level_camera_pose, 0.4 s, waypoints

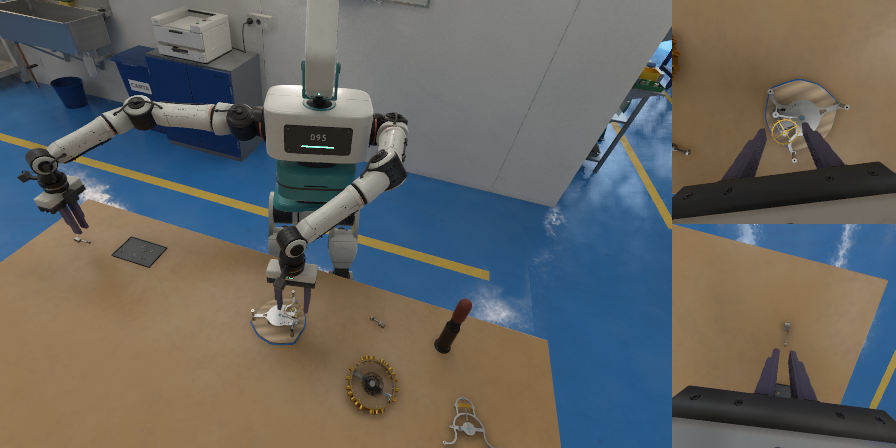R -786 874 851, 0 100 0, 24 0 97, 18. L -60 891 593, 1 100 -5, -99 2 12, 66. Base. Camera 954, 5 68 73, 100 -7 0
R304718463500600500524500597018 L485723398501600495401502512066 B500500500

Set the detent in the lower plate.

R304718463500600500524500597028 L486723395500600500402500480052
